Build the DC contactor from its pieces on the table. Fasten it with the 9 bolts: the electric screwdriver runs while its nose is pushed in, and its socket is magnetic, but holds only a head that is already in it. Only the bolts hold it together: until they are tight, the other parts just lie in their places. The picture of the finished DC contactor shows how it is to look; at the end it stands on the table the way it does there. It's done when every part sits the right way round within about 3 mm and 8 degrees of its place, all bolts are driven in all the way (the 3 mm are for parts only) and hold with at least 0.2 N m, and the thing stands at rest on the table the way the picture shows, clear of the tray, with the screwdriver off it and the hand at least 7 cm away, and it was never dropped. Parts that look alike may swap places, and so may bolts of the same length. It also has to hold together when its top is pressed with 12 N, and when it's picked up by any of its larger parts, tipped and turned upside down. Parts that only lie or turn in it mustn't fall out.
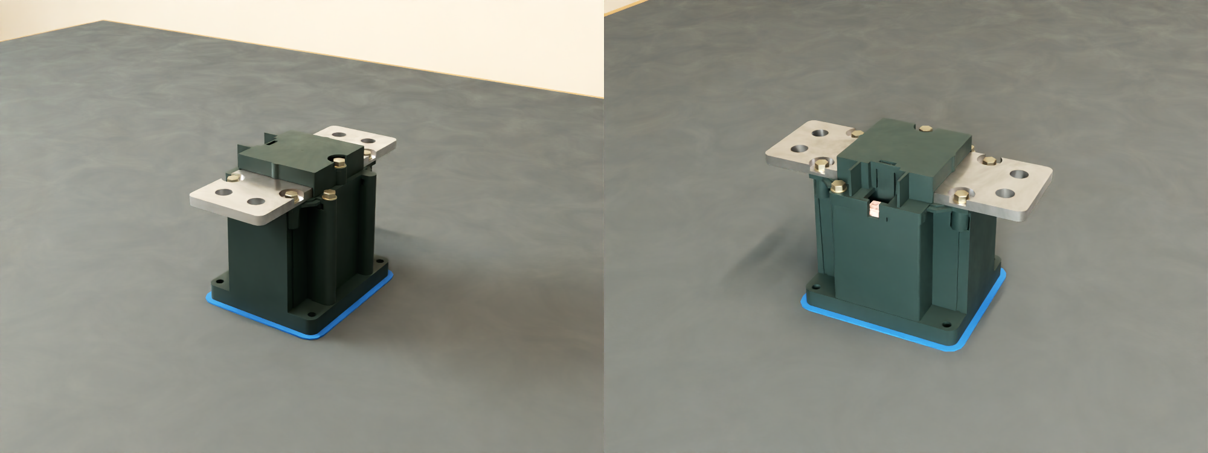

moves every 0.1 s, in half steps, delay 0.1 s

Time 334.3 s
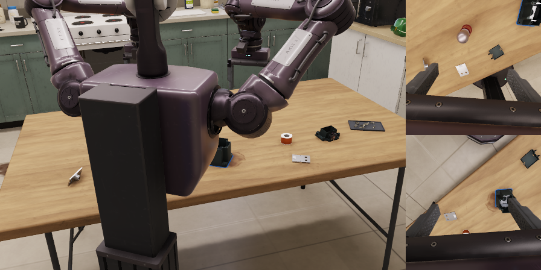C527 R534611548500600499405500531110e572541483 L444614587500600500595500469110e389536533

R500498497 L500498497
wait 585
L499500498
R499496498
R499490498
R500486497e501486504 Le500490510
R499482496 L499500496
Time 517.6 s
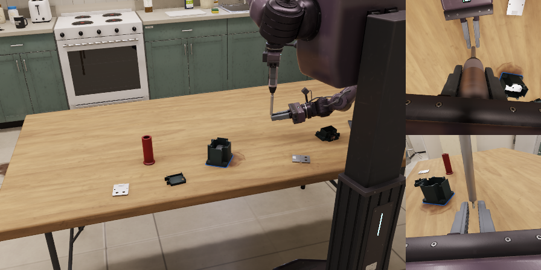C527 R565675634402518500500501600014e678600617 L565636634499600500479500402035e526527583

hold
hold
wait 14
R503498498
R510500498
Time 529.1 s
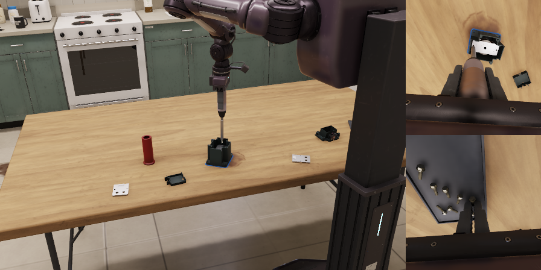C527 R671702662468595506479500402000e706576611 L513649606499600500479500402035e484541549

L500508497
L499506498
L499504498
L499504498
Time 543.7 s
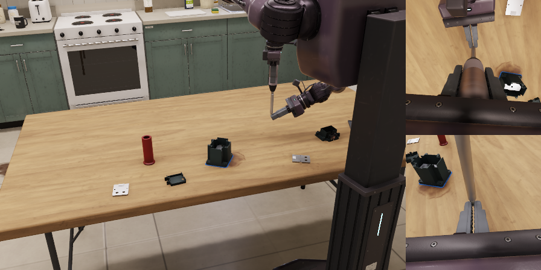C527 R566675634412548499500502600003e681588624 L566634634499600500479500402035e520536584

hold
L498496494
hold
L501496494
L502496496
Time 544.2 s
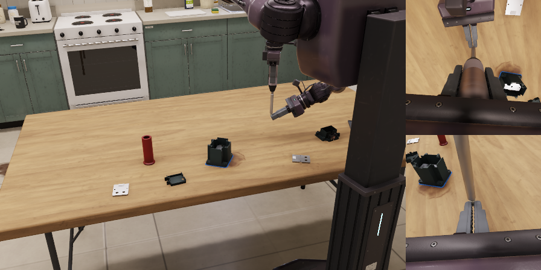C527 R566675634412548499500502600003e681588624 L565634634499600500479500402035e519536583

L502498499
hold
L498498497500490500500
L498498494501476502500
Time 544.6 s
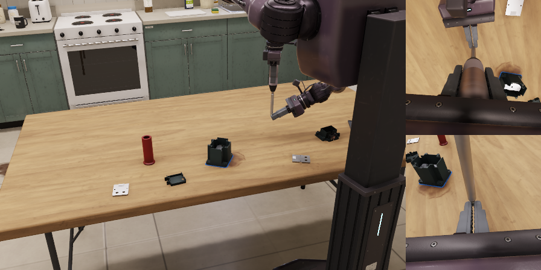C527 R566675634412548499500502600003e681588624 L566634634499600500479500402035e520536584

L498498494500466500500
L498498494500462500500
L498498497500462500500
L499498496500462500500
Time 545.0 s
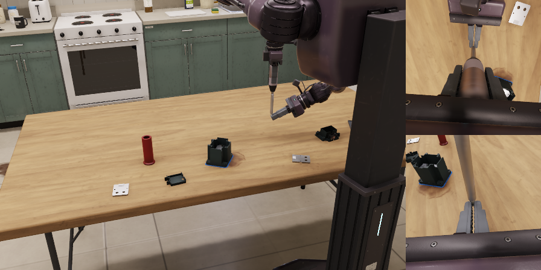C527 R566675634412548499500502600003e681588624 L566634634499600500503500400035e519538583

R500496497 L499498496500462500500e501506502
L499498496500464500500e508492501
L499498496500464500500e509490503
L501498494500464500500
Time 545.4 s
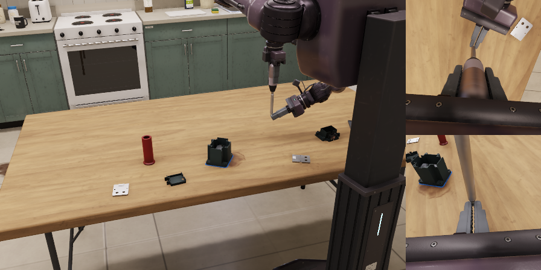C527 R566675634412548499500502600003e681588625 L566634634500600500531500405035e518539583

L499496496500464500500
L499496496497462500500e504506502
L499496496497462500500e509492503
L501498494500464500500
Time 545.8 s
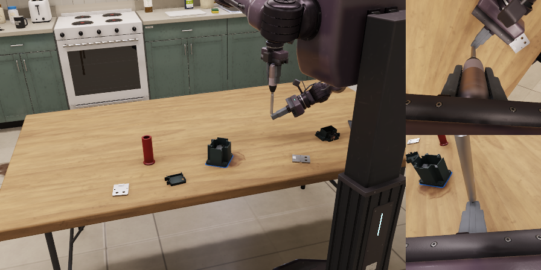C527 R566675634412548499500502600000e681588624 L566635634499600499557500418035e519539584

R499498498 L501498494500464500500
L501498494499462498500e501508502
L499496496499462498500
L502498496499464498500e507498503
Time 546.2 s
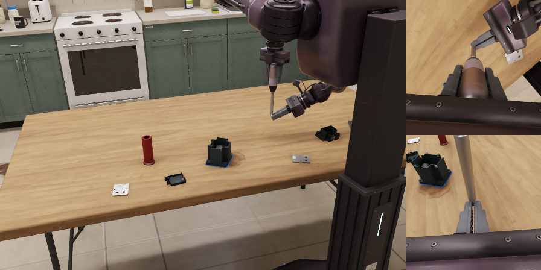C527 R566675634412548499500502600002e681588624 L566635634499600500578500438035e518539584

L501498494499472498500e509490503
hold
L501498494
hold
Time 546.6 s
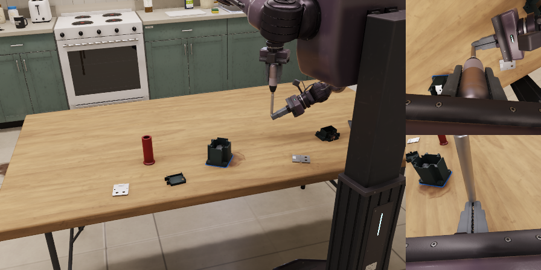C527 R566675634412548499500502600002e681588624 L566635634500600500589500455035e519538584

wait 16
R499498498500500500514
R499498498500500500511
hold
hold
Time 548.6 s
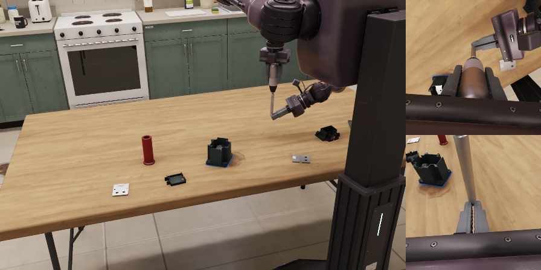C527 R566675634412548499500502600003e681588625 L566635634499600500589500454035e519538584

hold
R499500496 L499496498500498500500
hold
hold
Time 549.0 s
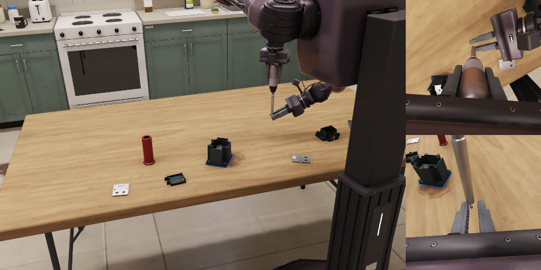C527 R565675634412548499500502600014e681588625 L566635634500600499589500455035e519538584

hold
hold
hold
hold
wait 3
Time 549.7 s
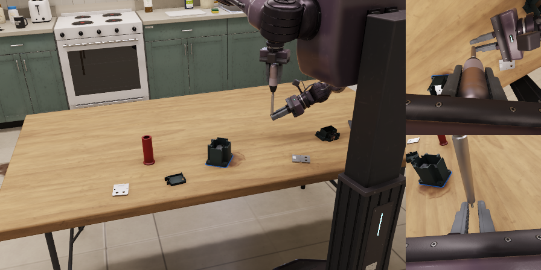C527 R566675634412548499500502600014e681588624 L566635634500600499589500455035e519538584

hold
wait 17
R503498498
R509500499
R519500499
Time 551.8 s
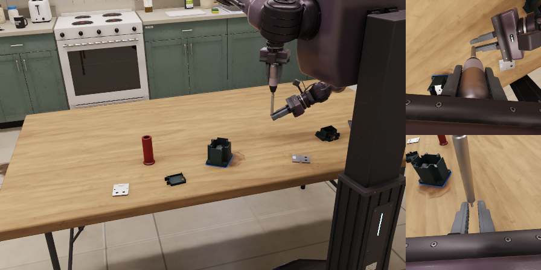C527 R566675634412548499500502600014e681588624 L566635634500600499589500455035e519538584

R532502500499502498500
R547504501494506492540 L495498493
R563506503489512484540 L490498490
R576506503483520475540 L479500480
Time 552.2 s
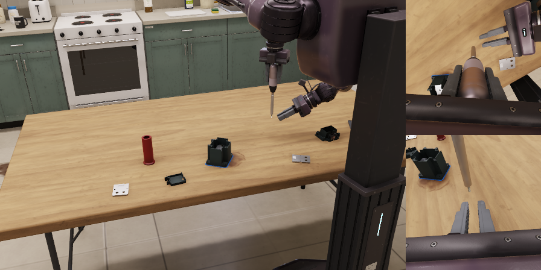C527 R575676635414552500503505600014e685586623 L566635634500600499589500455035e519538584

R582508506476528466540 L465500468
R586508508471534459540 L452500456
R590506510471540455540 L441496451
R595504510474546452531 L435496448e449488458
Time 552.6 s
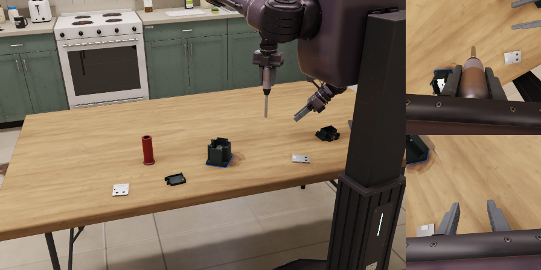C527 R594678637432573506529520593050e696577621 L557636627500600499589500455035e511538579

R596502508477550453500 L436500447
R598502507480550453500 L438504446
R596502508485552454500e497482509 L436504447
R587500510490548458500 L435504445
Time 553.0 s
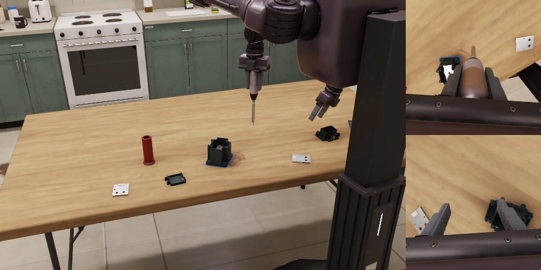C527 R615679639465593511568517571074e701571619 L543636616500600500589500455035e498536568

R572498508493542466500 L437502444e458496444
R552498505496532473500 L437502444
R536500502499520481500 L436502443
R517500500500512490500 L434504441
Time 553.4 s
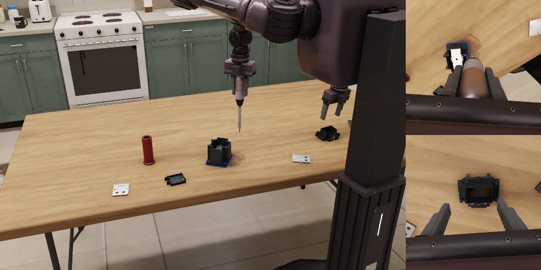C527 R630679640491599512588502548074e700569621 L528638604500600499589500455035e487536555

R506498498 L437506444
L441508446e478504437
L444508451
L453508460
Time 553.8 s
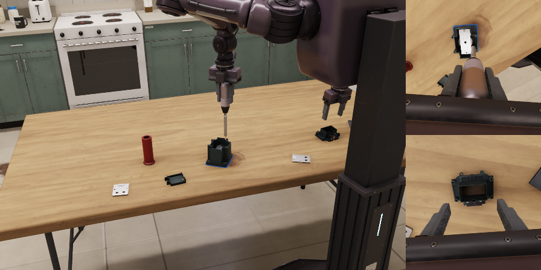C527 R631679640494599513589500545074e699569621 L514640593500600500589500455035e480537538

L464510469
L476510480
L490508490e496518491
L498502497
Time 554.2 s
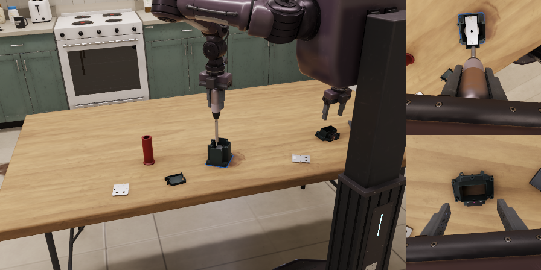C527 R631679640494599513589500545074e699569621 L507642587500600499589500455035e477540529

hold
L502496499
hold
hold
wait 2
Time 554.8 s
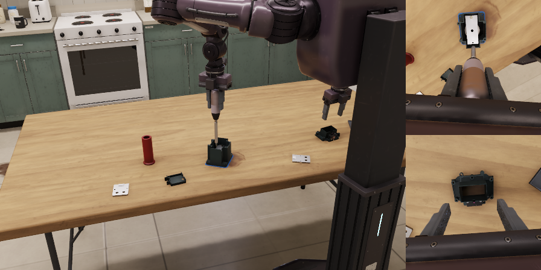C527 R631679640494599513589500545074e699569621 L507643587500600499589500455035e477542528

hold
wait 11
L500500500
L500504503
L501508502
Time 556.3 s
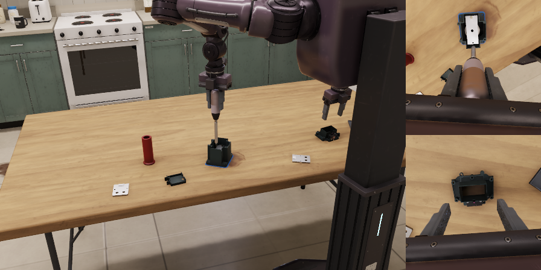C527 R631679640494599513589500545074e699569621 L507643587500600499589500455035e477542528

L502512499
L502514499
L502514499
L502514499
